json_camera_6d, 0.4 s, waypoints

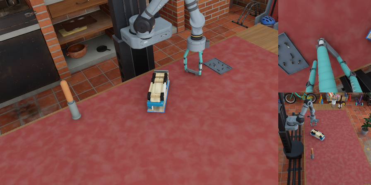R 333 -142 1525, 9 80 60, -66 50 -57, 94. Base. Camera 906, -13 -77 -63
{"arm": {"position": [0.333, -0.142, 1.525], "rotation": [0.749, 0.340, -0.569, -0.656, 0.500, -0.565], "gripper": 0.094}, "base": [0.000, 0.000, 0.000]}

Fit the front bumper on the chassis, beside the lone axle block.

{"arm": {"position": [0.333, -0.143, 1.524], "rotation": [0.750, 0.344, -0.566, -0.654, 0.515, -0.554], "gripper": 0.086}, "base": [0.000, 0.000, 0.000]}
